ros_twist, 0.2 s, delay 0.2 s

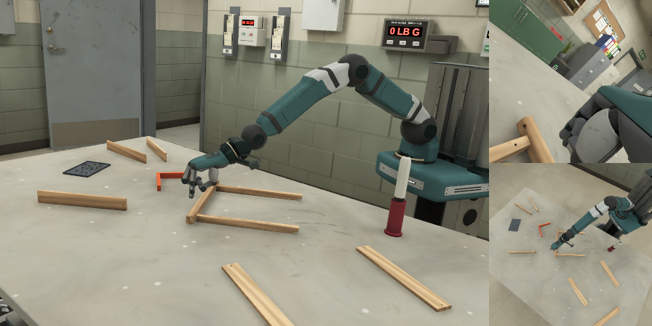R 829 19 65, 36 0 -93, 93 1 36, 0, tips 21 44 80, 18 48 125, 6 43 75. Base. Camera 1109 1094 501, -35 -89 -29, -93 35 6

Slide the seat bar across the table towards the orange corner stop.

twist: {linear: {x: -0.002, y: 0.001, z: -0.069}, angular: {x: 0.00, y: 0.00, z: 0.00}}
gripper: {position: 0.000}
thumb: {thumb_x: 0.000, thumb_y: 0.000, thumb_z: 0.000}
index: {index_x: 0.000, index_y: 0.000, index_z: 0.000}
middle: {middle_x: 0.000, middle_y: 0.000, middle_z: 0.000}
cmd_vel: {linear: {x: 0.000, y: 0.000}, angular: {z: 0.00}}
